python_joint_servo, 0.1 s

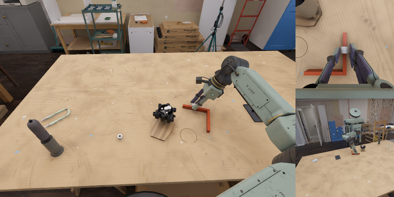R joints 77 90 -85 81 -71 86 -67, 734 -262 41, 12 35 -93, 95 -32 0, 27. Torso joints 578. Base. Camera 239 -3 553, 73 -3 -68, -4 -100 0
arm.servo_j([1.338, 1.573, -1.491, 1.422, -1.238, 1.498, -1.162])
arm.gripper.move(0.027)
torso.move(0.578)
base.move(0.000, 0.000, 0.000)

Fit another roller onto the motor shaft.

arm.servo_j([1.281, 1.670, -1.558, 1.485, -1.340, 1.511, -1.044])
